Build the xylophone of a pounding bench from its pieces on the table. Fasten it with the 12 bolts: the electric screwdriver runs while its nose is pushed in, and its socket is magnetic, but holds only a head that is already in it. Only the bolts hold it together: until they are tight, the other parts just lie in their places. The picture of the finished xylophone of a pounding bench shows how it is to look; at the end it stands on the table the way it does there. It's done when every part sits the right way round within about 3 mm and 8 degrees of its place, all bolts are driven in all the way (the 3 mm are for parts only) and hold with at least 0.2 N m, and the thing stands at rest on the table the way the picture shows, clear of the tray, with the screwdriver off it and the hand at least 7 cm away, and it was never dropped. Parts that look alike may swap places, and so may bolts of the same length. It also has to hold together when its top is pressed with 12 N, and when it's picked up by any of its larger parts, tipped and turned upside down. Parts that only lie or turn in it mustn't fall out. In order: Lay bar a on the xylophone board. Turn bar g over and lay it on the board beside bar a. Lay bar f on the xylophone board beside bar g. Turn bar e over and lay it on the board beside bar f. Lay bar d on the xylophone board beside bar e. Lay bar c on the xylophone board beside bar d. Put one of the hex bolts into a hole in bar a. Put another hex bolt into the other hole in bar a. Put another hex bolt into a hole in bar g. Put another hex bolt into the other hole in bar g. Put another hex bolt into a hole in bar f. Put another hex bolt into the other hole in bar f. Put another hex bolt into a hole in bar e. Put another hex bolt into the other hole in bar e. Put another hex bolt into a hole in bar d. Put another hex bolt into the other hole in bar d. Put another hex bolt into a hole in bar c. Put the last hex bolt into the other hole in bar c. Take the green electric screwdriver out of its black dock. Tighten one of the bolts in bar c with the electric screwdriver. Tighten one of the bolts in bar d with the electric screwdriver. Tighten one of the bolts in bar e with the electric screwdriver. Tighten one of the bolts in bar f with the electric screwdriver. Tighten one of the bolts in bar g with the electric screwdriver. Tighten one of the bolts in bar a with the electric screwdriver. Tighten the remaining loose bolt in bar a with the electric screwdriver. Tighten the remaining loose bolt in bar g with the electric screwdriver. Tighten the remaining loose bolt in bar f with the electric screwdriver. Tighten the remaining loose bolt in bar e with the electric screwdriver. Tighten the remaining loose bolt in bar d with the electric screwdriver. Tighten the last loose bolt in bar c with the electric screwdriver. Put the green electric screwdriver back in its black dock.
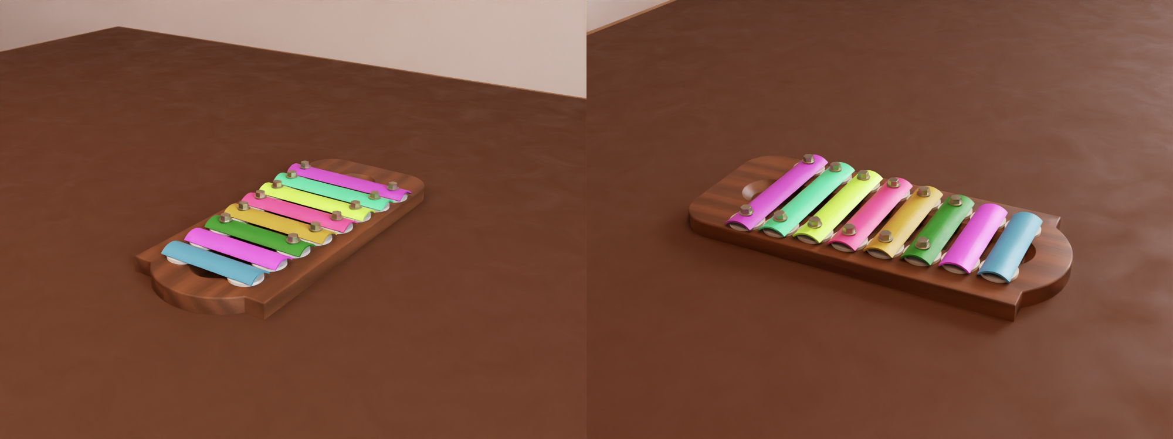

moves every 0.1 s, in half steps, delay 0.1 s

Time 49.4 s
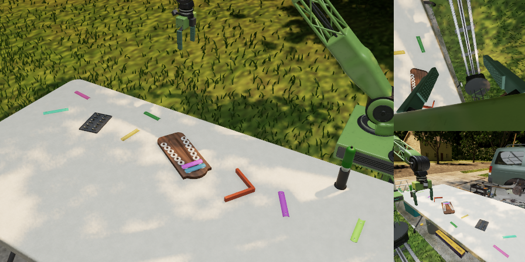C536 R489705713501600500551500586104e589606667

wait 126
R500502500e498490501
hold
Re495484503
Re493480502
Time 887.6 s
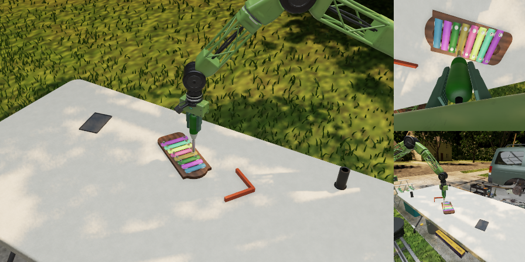C536 R497745591500600501417499556036e580600590

hold
hold
hold
R501502498
R499498498502502499500
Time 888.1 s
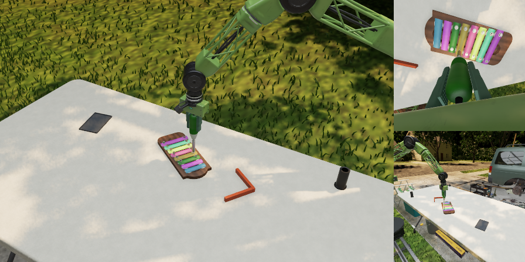C536 R497745591500600501417499556036e580600590

R499496498501516498500
R498498499500530500500
R498496499500534500500
R501498498500536500500
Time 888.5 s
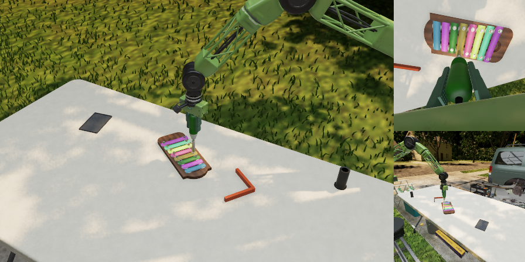C536 R496745591500600501427499568036e580600590

R501500498500536500500
R502498499500536500500
R502498501500536500500
R503498503500536500500
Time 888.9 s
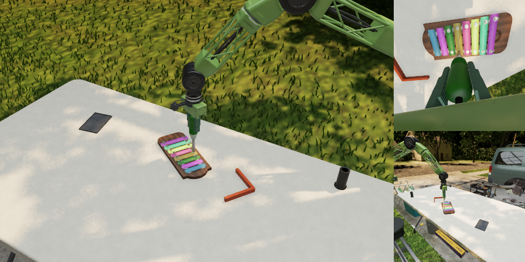C536 R497745591501600501449499586036e580600590

R503498503500536500500
R501498502498536499500
R498498501498536499500
R496500499500536500500
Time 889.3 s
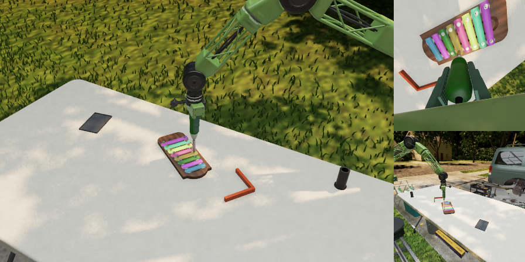C536 R498745591501600500474500597036e580600590

R499498498502534501500
R501498498500532500500
R502498501500522500500
R503500503500508500500
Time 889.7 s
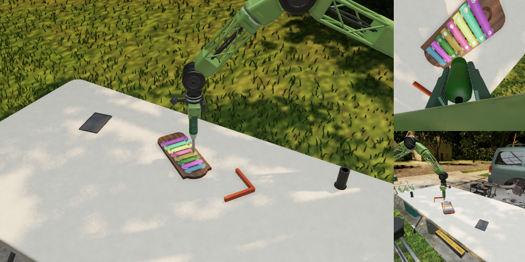C536 R498745591502600500500500600036e580600590

R501502502
hold
R500502500
hold
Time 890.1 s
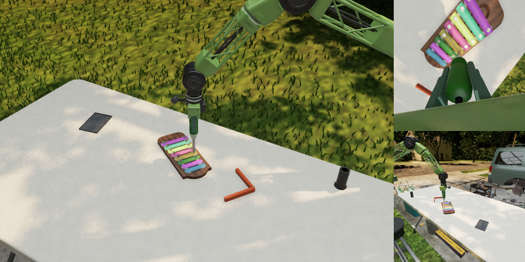C536 R498745592502600500501500600036e580600590

hold
hold
hold
hold
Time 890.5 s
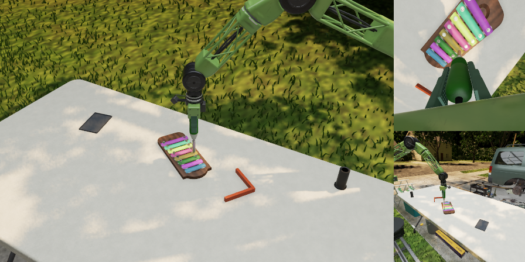C536 R498745591501600500501500600036e580600590

R500500500
R500502500
hold
R500506500
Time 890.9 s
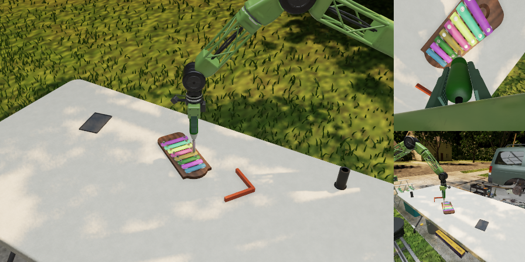C536 R498746591501600500501500600036e580600590

hold
R498508499
R498508499
R500510500
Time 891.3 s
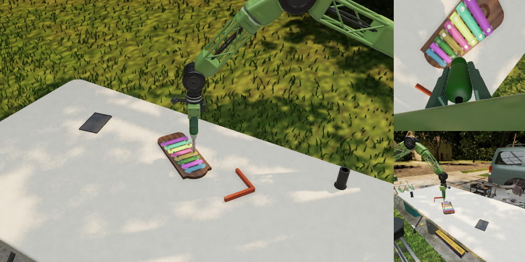C536 R498746592502600501501499600036e580601590

hold
R502506501
R502508501
hold
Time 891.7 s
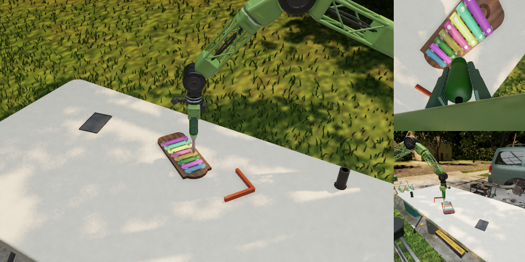C536 R498747592501600500501500600036e580601590

R500506500
R498506499
hold
R500506500
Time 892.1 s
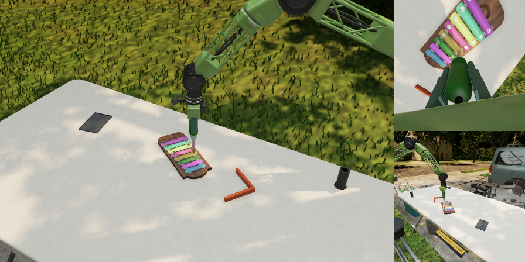C536 R498747592502600500501500600036e580602590

hold
hold
hold
R500506500
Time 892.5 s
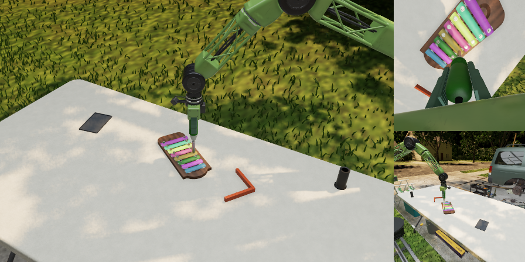C536 R498747592502600500501500600036e579602590

hold
R500508500
hold
R500508500
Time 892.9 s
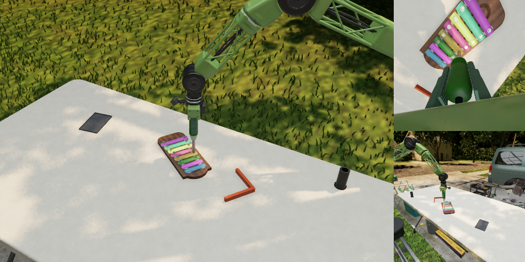C536 R498747592501600500501500600036e579602590

R500508500
R500508500
R500508500
hold
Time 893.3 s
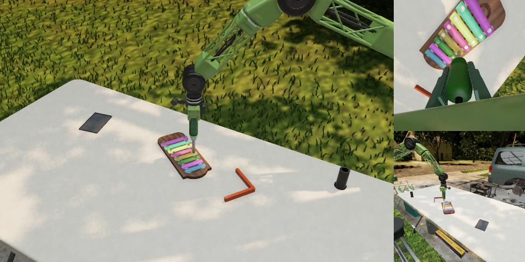C536 R498748592501600500501500600036e579602590

hold
R500506500
hold
hold
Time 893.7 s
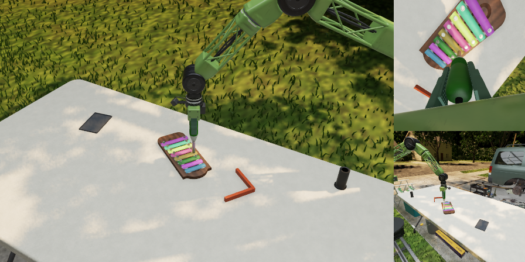C536 R498748592501600500501500600035e579602590

hold
hold
hold
hold
R500502500
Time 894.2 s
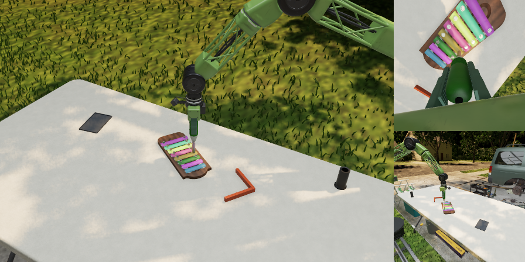C536 R498748592501600500501500600035e579602590

R500494500
R500492500
R500494500
R500492500
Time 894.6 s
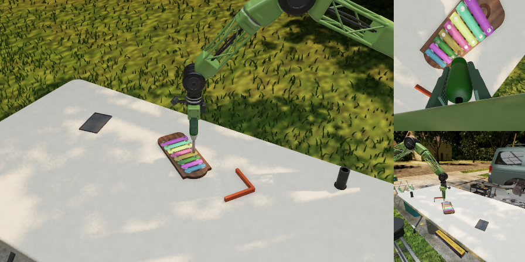C536 R498747592501600500501500600035e580601590

R501492498
hold
R500496500
R499496502
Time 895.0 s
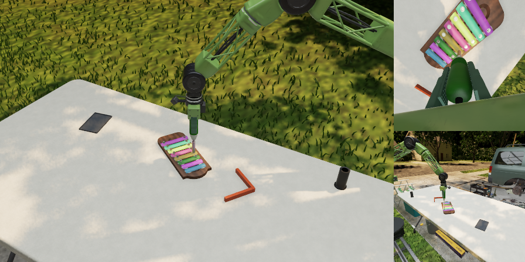C536 R498746591501600501501499600035e580601590

hold
R500494500
R500492500
R499492502
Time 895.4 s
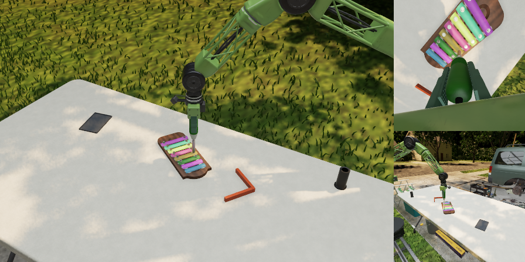C536 R498745592502600500501500600035e580601590

hold
hold
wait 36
R504492493
R507482481
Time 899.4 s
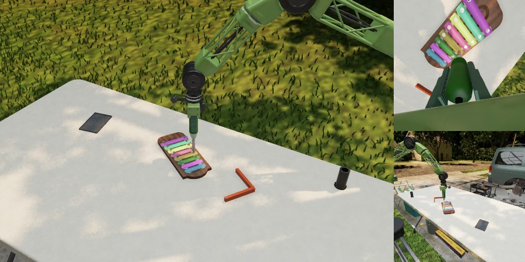C536 R498745592502600500501500600035e580600590

R509480474
R510488470
R509498475
R506504485
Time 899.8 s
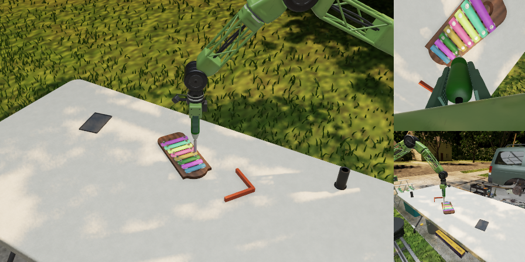C536 R500742586502600500501500600035e582597586

R502508494
R501508498
R500504500500490500500
R500500500500476500500
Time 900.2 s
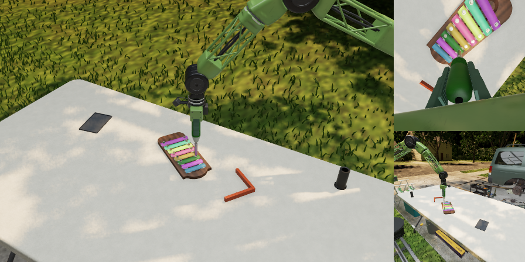C536 R500744585502600500501500600035e581598586

R500500500500468500500
R502502501500464500500
R502500501500464500500
R501500502500464500500
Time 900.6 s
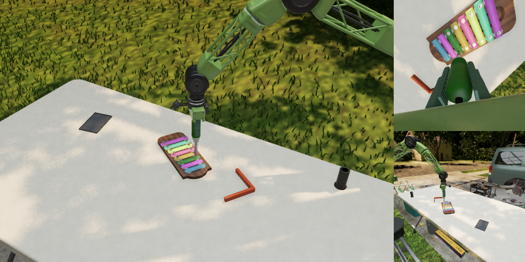C536 R500745585501600501475500597035e581598586

R500500500500464500500
R498500499500464500500
R499500498502464501500
R501500498500466500500
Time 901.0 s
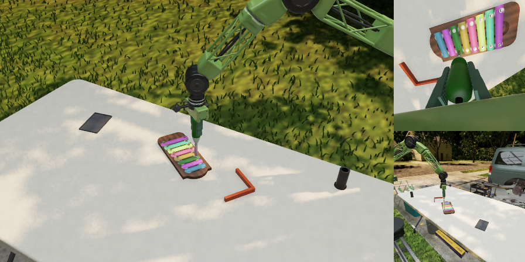C536 R500745585501600501449500586035e581598585

R502500499500466500500
R502500501500464500500
R502500501500464500500
R499502502500464500500
